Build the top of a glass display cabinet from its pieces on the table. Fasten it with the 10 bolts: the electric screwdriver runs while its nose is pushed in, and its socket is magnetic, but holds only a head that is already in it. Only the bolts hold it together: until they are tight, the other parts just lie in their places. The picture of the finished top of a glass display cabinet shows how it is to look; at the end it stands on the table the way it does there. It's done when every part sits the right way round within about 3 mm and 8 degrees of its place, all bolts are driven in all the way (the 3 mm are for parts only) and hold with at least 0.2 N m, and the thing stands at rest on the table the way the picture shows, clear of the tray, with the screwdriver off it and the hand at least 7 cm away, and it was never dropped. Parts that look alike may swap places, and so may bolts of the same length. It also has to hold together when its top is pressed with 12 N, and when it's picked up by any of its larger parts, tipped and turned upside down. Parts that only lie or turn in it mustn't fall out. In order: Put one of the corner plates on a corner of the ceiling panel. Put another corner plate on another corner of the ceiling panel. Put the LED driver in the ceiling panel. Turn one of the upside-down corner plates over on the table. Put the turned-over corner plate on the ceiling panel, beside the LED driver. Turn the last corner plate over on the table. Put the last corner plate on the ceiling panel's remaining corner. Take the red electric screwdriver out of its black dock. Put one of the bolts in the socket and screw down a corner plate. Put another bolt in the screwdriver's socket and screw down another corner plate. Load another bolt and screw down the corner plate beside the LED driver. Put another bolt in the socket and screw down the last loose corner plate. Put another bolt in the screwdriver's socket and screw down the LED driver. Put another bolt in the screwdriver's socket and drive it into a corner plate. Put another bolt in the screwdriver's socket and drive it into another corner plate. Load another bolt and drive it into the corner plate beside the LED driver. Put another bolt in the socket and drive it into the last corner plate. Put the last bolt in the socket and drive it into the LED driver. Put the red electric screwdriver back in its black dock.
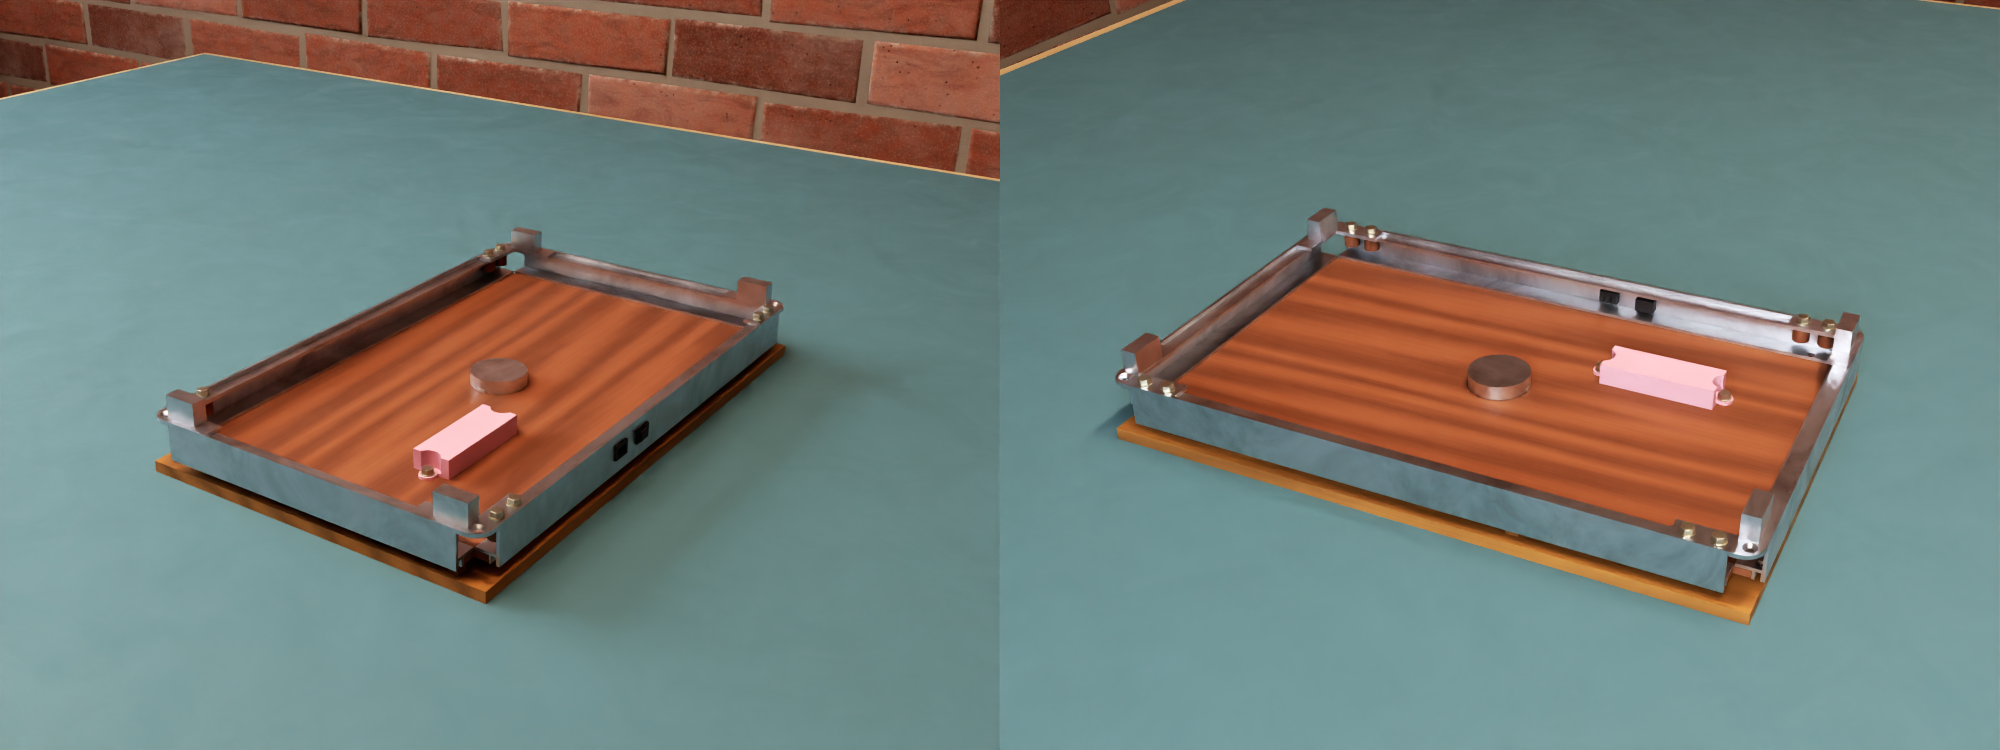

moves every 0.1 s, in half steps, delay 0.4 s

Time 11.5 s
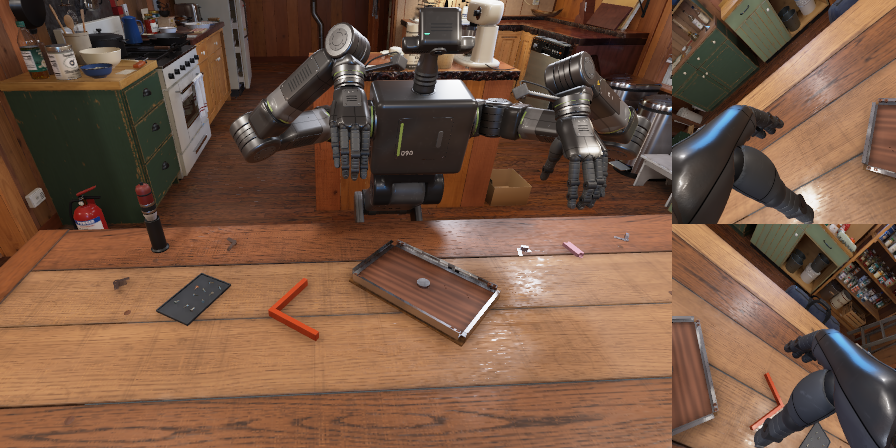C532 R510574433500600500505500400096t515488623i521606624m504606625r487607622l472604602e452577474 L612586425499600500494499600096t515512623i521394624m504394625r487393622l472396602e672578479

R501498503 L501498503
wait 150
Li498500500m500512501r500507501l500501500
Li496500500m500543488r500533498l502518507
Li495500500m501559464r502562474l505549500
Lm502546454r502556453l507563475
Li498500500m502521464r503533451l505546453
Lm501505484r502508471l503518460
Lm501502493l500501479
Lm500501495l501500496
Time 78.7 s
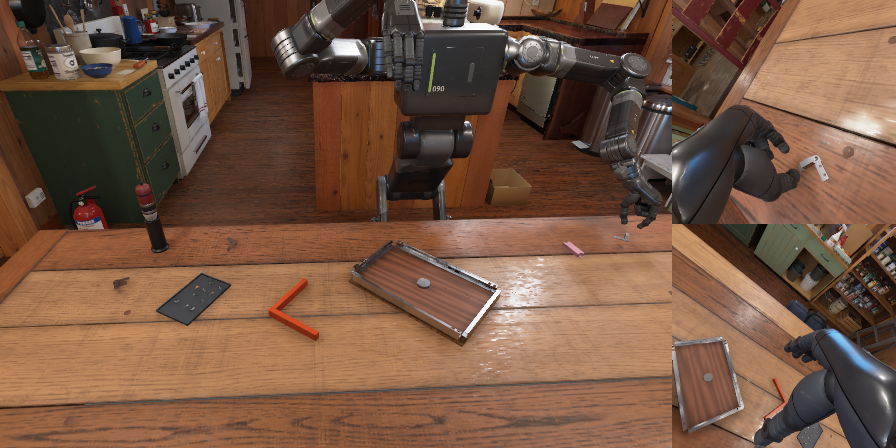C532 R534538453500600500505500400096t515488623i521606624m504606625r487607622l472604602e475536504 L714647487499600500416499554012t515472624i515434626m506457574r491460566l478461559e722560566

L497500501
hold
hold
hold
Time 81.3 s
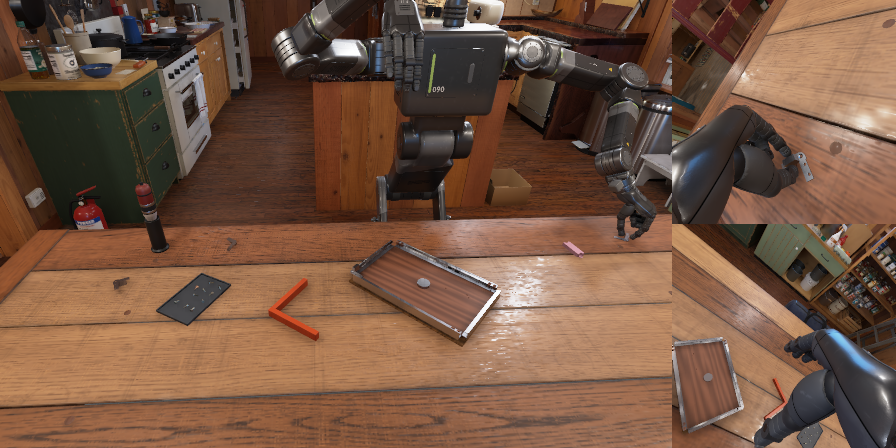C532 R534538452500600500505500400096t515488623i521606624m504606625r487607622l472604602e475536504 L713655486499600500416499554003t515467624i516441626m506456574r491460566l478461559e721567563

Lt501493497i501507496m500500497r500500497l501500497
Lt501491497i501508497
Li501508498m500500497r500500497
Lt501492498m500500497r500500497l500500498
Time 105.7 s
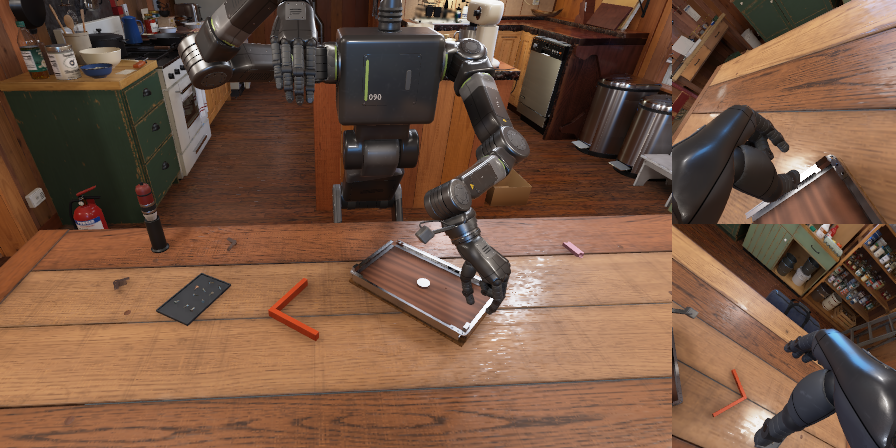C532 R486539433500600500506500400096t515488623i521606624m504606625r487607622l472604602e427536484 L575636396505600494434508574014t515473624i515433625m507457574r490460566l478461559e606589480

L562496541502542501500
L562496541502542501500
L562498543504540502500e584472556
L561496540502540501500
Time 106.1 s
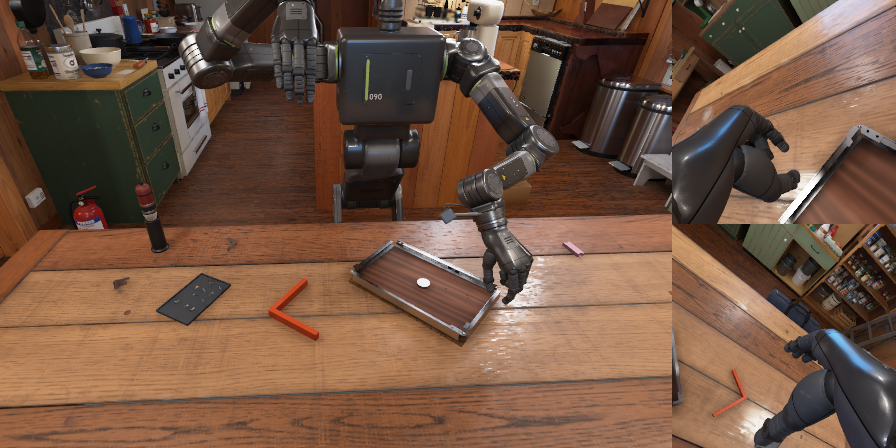C532 R486539433500600500506500400096t515488623i521606624m504606625r487607622l472604602e427536484 L586636404503600493457508590014t515473624i515433625m507457574r490460566l478461559e628590489

L561494540502540501500
L561496540502540501500
L563498539502540501500
L563500539502542501500
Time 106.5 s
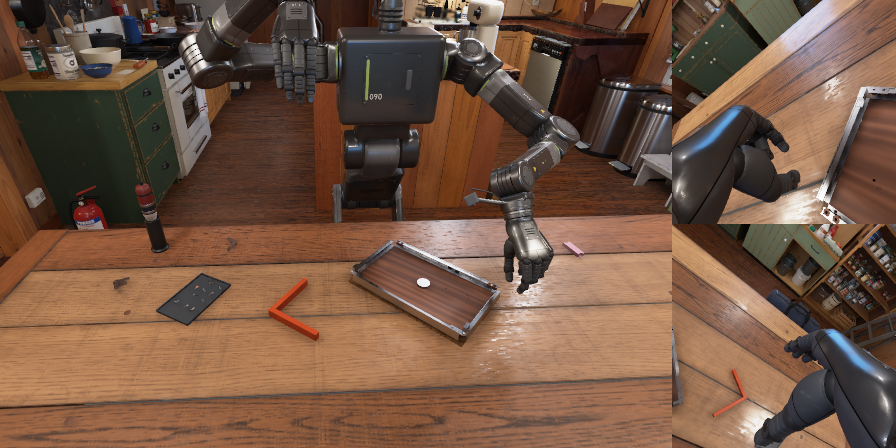C532 R486539433500600500506500400096t515488623i521606624m504606625r487607622l472604602e427536484 L598636412501600494484506598014t515473624i515433625m507457574r490460566l478461559e645587501

L562498541502542501500
L562496541502540501500
L562494541503540499500
L560496542503540499500
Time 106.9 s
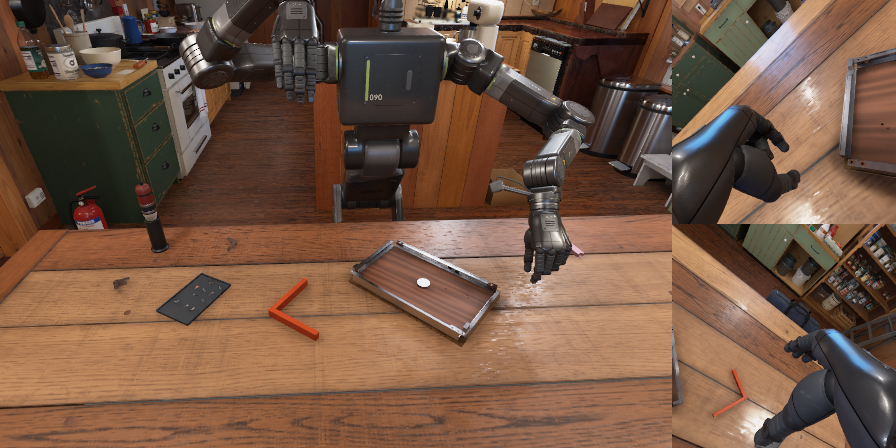C532 R486539433500600500506500400096t515488623i521606624m504606625r487607622l472604602e427536484 L610635420499600495511505599014t515473624i515433625m507457574r490460566l478461559e658580512

L558496541503542499500
L559496539502542501500
L560496537500542500500
L561496540501542498500
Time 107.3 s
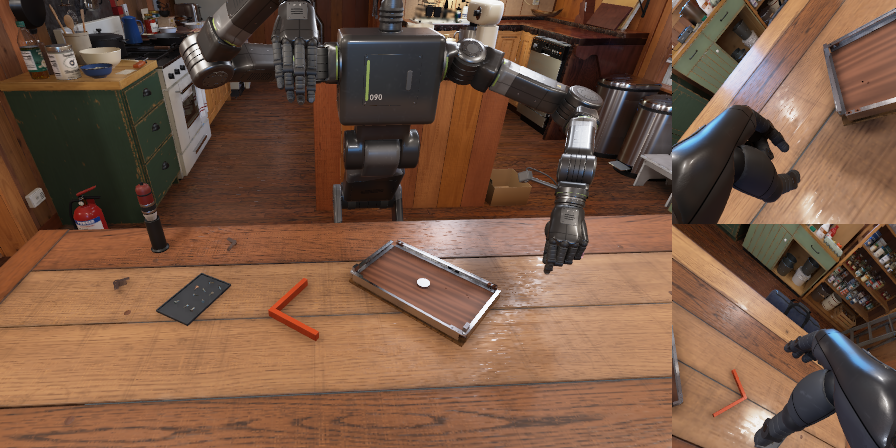C532 R486539433500600500506500400096t515488623i521606624m504606625r487607622l472604602e427537484 L623635428498600496538504592014t515473624i515433625m507457574r490460566l478461559e666572521

L558494541501542498500
L557494543503542499500
L557498543503542499500
L558498541501542498500
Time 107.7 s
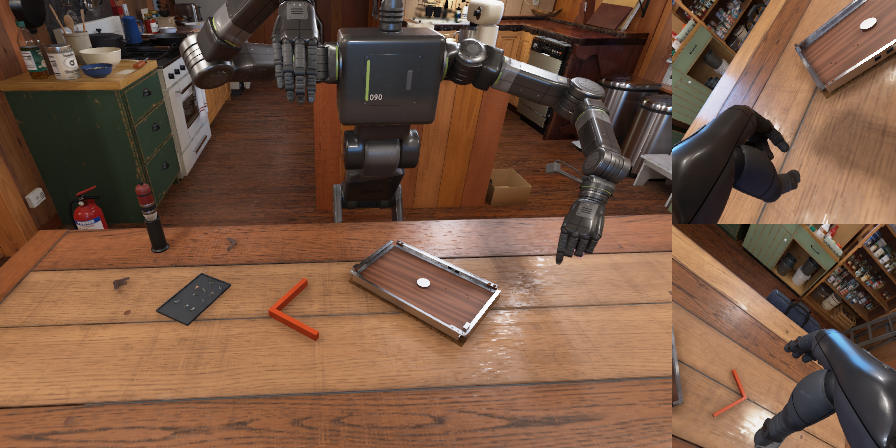C532 R486539433500600500506500400096t515488623i521606624m504606625r487607622l472604602e427537484 L635635436498600498562503578014t515473624i515433625m507457574r490460566l478461559e669569528

L559498539501542498500
L559496539501542498500e498494490
L554496539501540498500
L555496538501540498500
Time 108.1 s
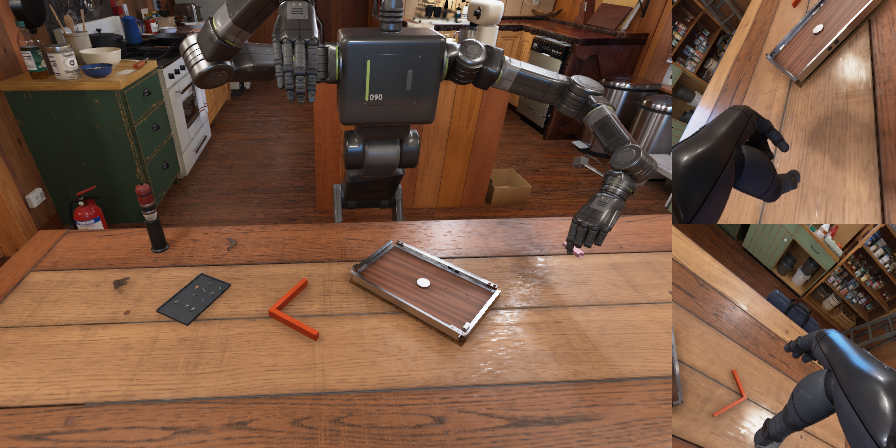C532 R486539433500600500506500400096t515488623i521606624m504606625r487607622l472604602e427537484 L648635445498600499584502555014t515473624i515433625m507457574r490460566l478461559e670568530

L553498537501538498500
L551498533501534498500
L543500530501530498500
L526510519501520498500
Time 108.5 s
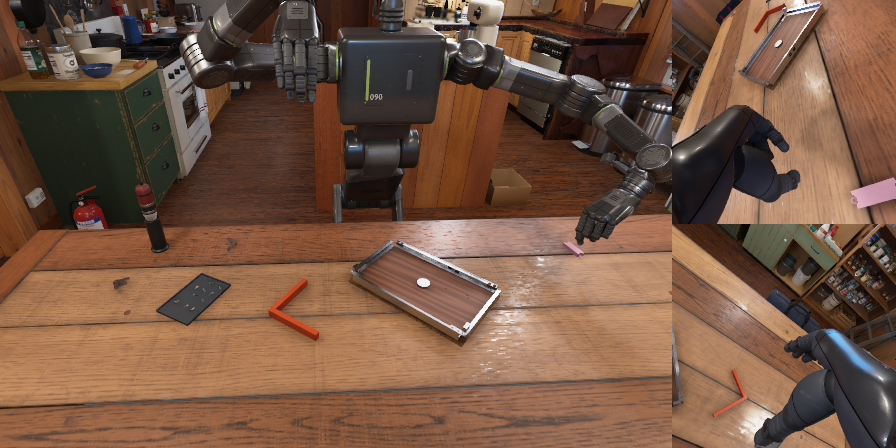C532 R486538433500600500506500400096t515488623i521606624m504606625r487607622l472604602e427536484 L658634452499600500595501532014t515473624i515433625m507457574r490460566l478461559e670567529

L511522510501510498500
L502520505
hold
hold
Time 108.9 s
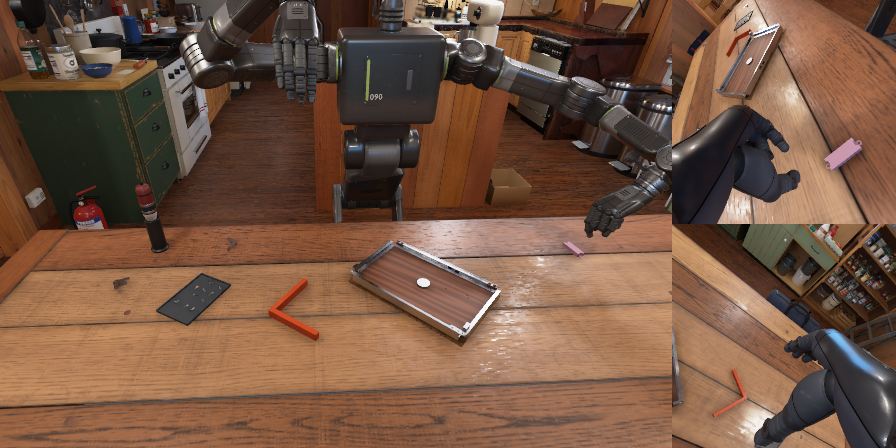C532 R486539433500600500506500400096t515488623i521606624m504606625r487607622l472604602e427536484 L669634458499600500600501509014t515473624i515433625m507457574r490460566l478461559e669568526

hold
hold
hold
hold
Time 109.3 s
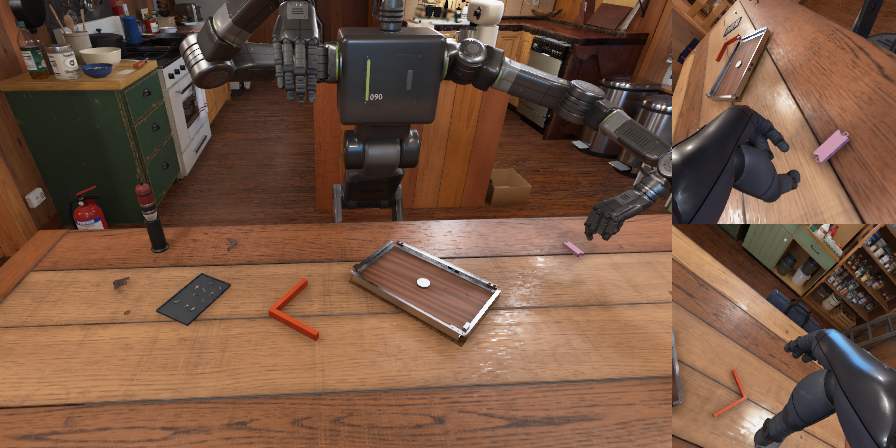C532 R486539433500600500506500400096t515488623i521606624m504606625r487607622l472604602e427536484 L670638460500600500600500505014t515473624i515433625m507457574r490460566l478461559e668570525

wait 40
Lt500501500i499498500
Lt500509502i499489502
Lt500523502i499475502
Lt500533500i500471500
Lt500530497i501473496
Li501485496
hold
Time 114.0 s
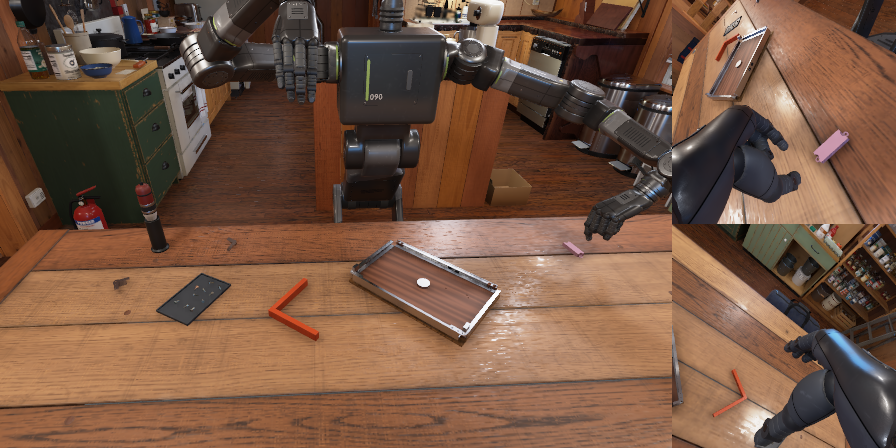C532 R486539433500600500506500400096t515488623i521606624m504606625r487607622l472604602e427536484 L670638460500600500600500505021t515478625i514426627m507457574r490460566l478461559e668570525

hold
hold
Lt501498501i500503501
Lt501492501i500508500
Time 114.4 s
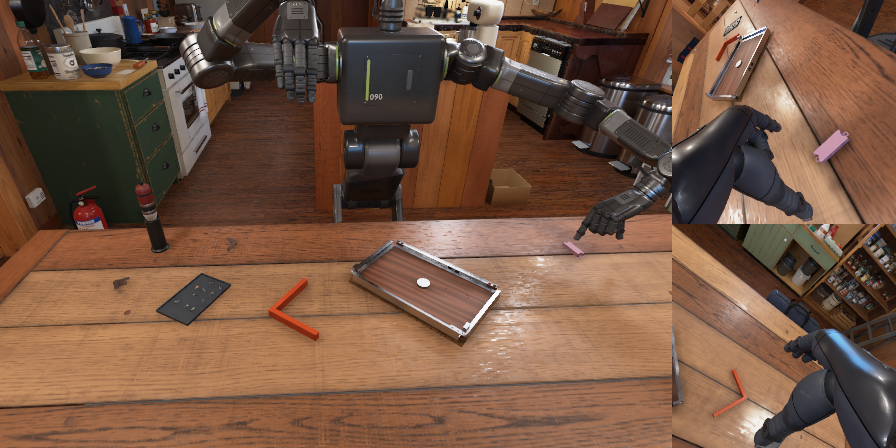C532 R486539433500600500506500400096t515488623i521606624m504606625r487607622l472604602e427536484 L670638460500600500600500505069t515510624i515397624m507457574r490460566l478461559e668570525

Lt500489501i500511500
Lt500487501i500510498
Li500510490
Lt500495499i501512482
Lt500499497i501510484
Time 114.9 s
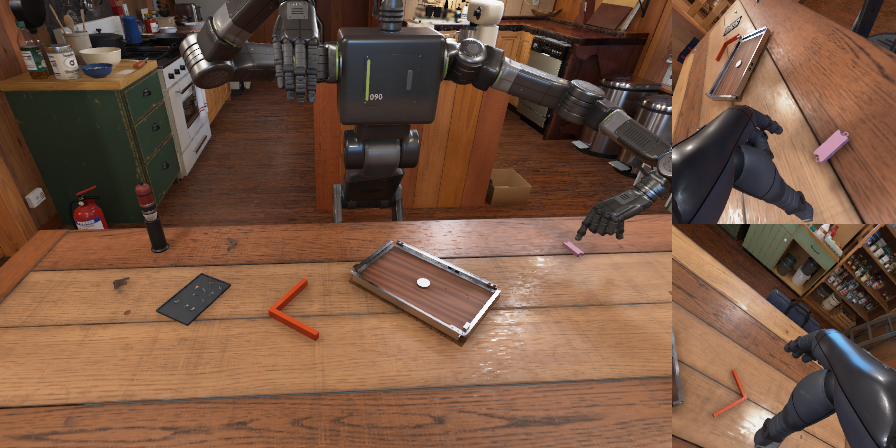C532 R486539433500600500506500400096t515488623i521606624m504606625r487607622l472604602e427536484 L670638460500600500600500505063t515508624i515404626m507457574r490460566l478461559e668570525

Lt500496493i501510491
Lt500490486i500504498
Lt500489484i500505500
Lt501489487i501503500
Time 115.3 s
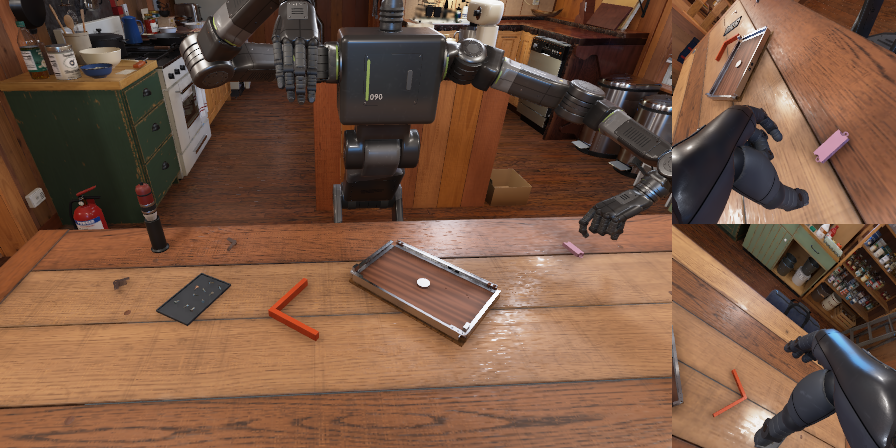C532 R486539433500600500506500400096t515488623i521606624m504606625r487607622l472604602e427536484 L670638460500600500600500505042t515496624i516422609m507457574r490460566l478461559e668570525

Lt501490494i500503500
Lt500497500i501506499r500500499
Lt501491498i502512496m500500497r500500497l501500498
Lt501486495i503516493
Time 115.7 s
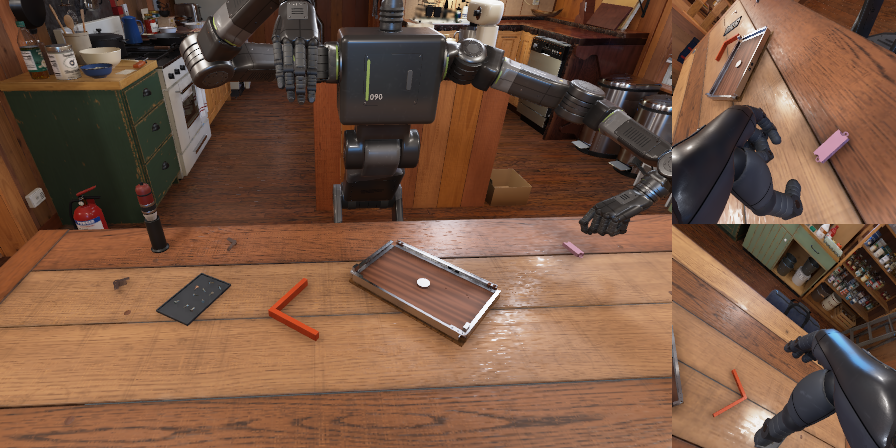C532 R486539433500600500506500400096t515488623i521606624m504606625r487607622l472604602e427536484 L670638460500600500600500505028t516485610i517427608m507457574r490460566l478461559e668570525

Lt501488495i502510496m500500497r500500497l501500497
L498500504t500504501i498490504m499500502r500500502l500500502
L494514513500492500500t500509503r500500502l500500502
L489528523500484500500m500500502
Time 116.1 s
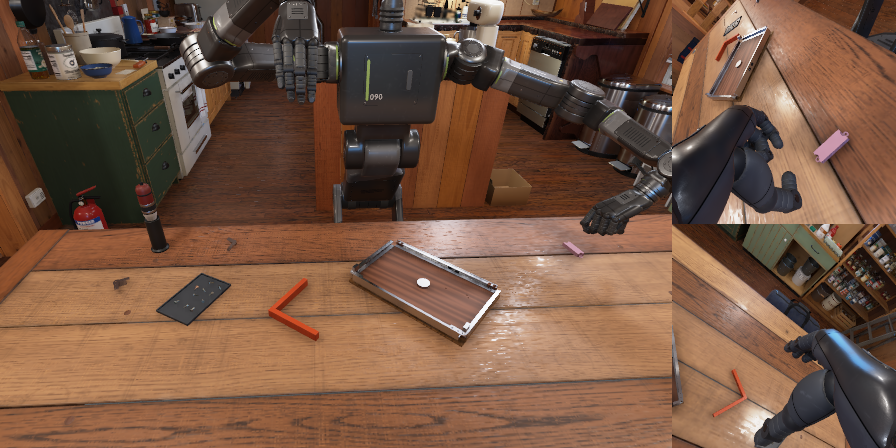C532 R486539433500600500506500400096t515488623i521606624m504606625r487607622l472604602e427536484 L670638460500600500600500505015t516476607i518437605m507456572r490460564l479461558e668570525

L484538532501480498500m500500502r500500502
L485540535500478500500m500500501
L484538532500480500500
L488530525500484500500
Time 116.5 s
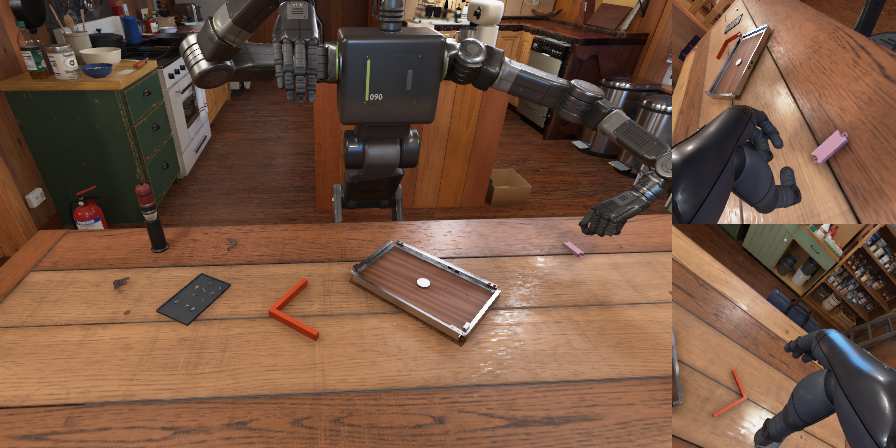C532 R486539433500600500506500400096t515488623i521606624m504606625r487607622l472604602e427536484 L670640461500600500600500508016t517475606i517431607m506457573r490460565l479461559e668570526

L491516514500490500500
hold
hold
hold
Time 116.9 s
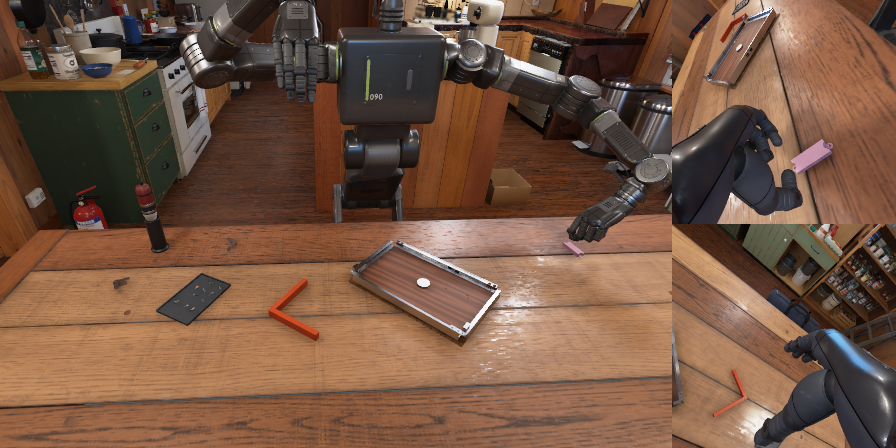C532 R486538433500600500506500400096t515488623i521606624m504606625r487607622l472604602e427536484 L667648467500600501598500522019t517477606i517430608m506457574r490460566l479461559e670570534

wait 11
L499500502
L497514507
L496532513
L493540514
L494538508
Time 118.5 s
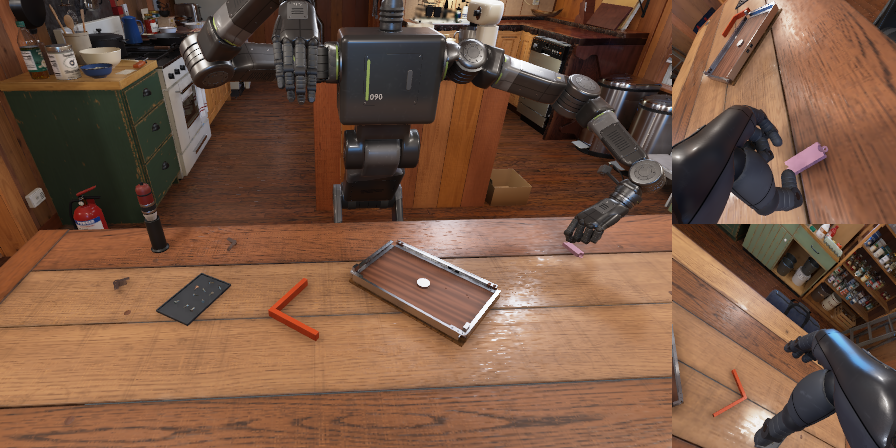C532 R486538433500600500506500400096t515488623i521606624m504606625r487607622l472604602e427536484 L666650468500600501597500525019t517477606i517430608m506457574r490460566l479461559e671569536

L494524504
hold
hold
hold
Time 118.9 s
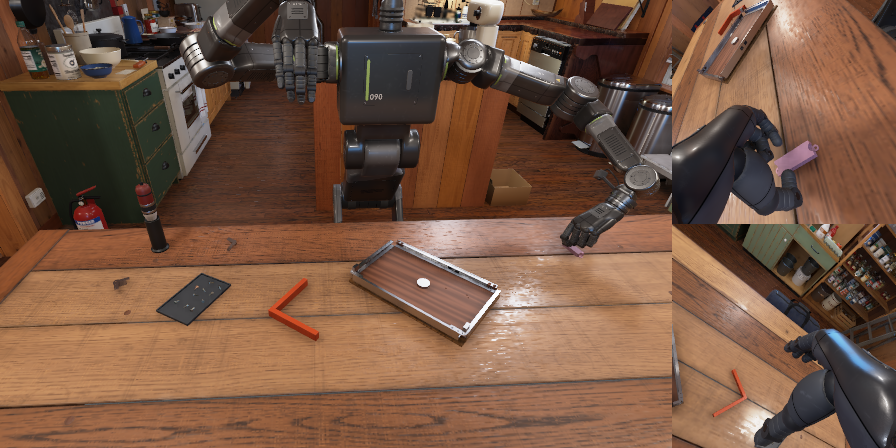C532 R486538433500600500506500400096t515488623i521606624m504606625r487607622l472604602e427536484 L666656470500600501597500525019t517477606i517430608m506457574r490460566l479461559e670572536

hold
L500498500
L500502500
L500504500
L500506500
L500506500
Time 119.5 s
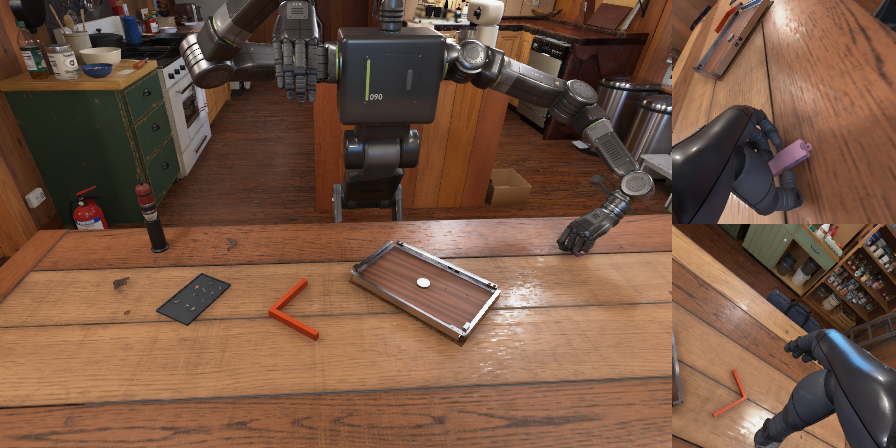C532 R486538433500600500506500400096t515488623i521606624m504606625r487607622l472604602e427536484 L666658470500600501597500525019t517477606i517430608m506457574r490460566l479461559e670573536

L497506501
L499506502
hold
L499502502t500496500i500503501
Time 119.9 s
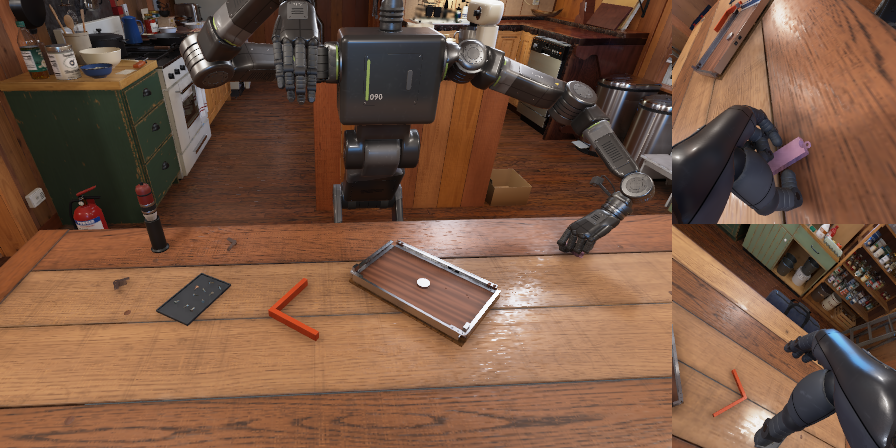C532 R486538433500600500506500400096t515488623i521606624m504606625r487607622l472604602e427536484 L666660470500600501597500525019t517477606i517430608m506457574r490460566l479461559e669574535

Lt500498500i500501500r500500499
Lt500496499i500503499m500500497r500500497l500500498
Lt500496499i500504499
L501500503m500500497r500500497l501500497
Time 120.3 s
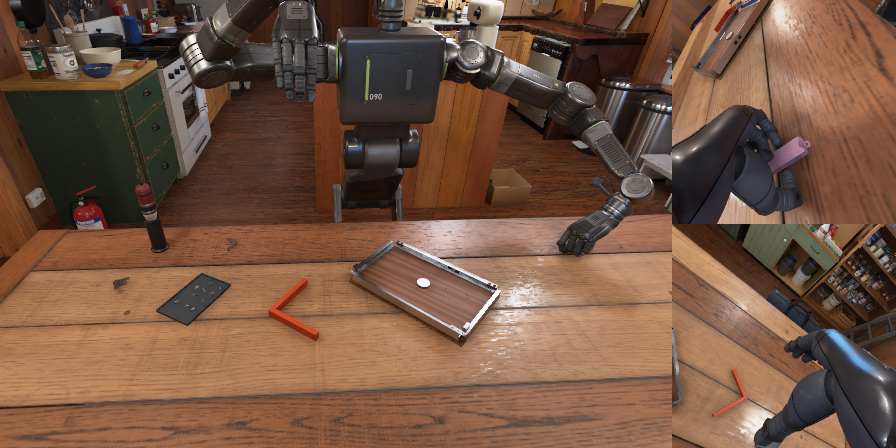C532 R486538433500600500506500400096t515488623i521606624m504606625r487607622l472604602e427536484 L666660470500600501597500525019t517477606i517430607m506457574r490460566l479461559e669574535

L499500502t500497500i500503500m500500497r500500497
Lt500497500i500502500m500500497l501500498
Li500503500m500500497r500500497l500500498
Lt500497500m500500497r500500497l500500498
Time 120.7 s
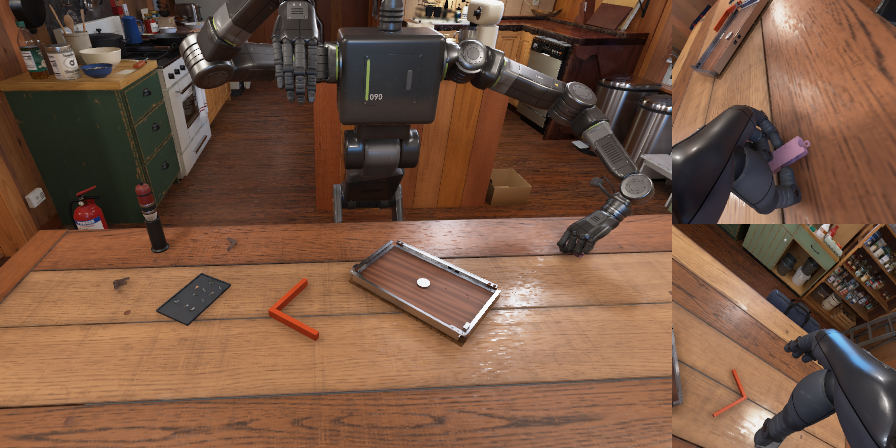C532 R486539433500600500506500400096t515488623i521606624m504606625r487607622l472604602e427536484 L666660470500600501597500525013t517473605i518434606m506457572r490460564l479461558e669574535

L499502502t501497500i501503500m500500497l500500498
Lm500500497r500499497l500500498
Li501503500m500500497l500499498
L499502502t500497499i500504499
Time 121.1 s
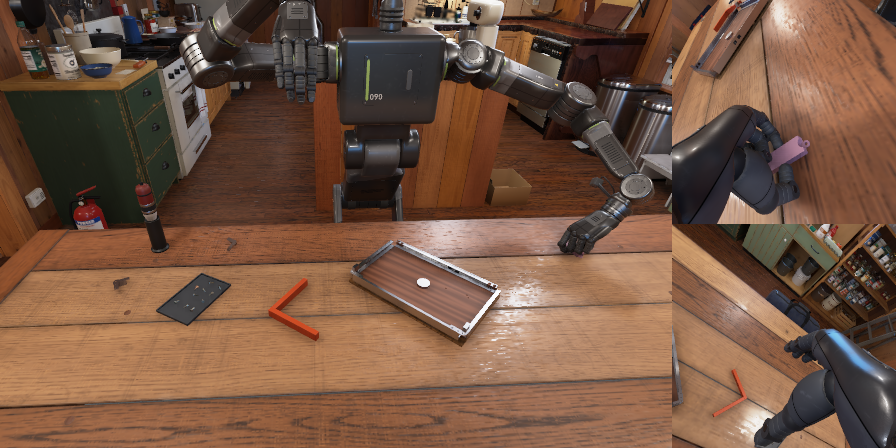C532 R486538433500600500506500400096t515488623i521606624m504606625r487607622l472604602e427536484 L666660470500600501597500525008t517470605i518436606m506457568r491460560l479461555e669574535

Lm500499498r499499499l500499499
Lr499499499l500499499
Le484550519
L499494502t501497499r500499499l500499499
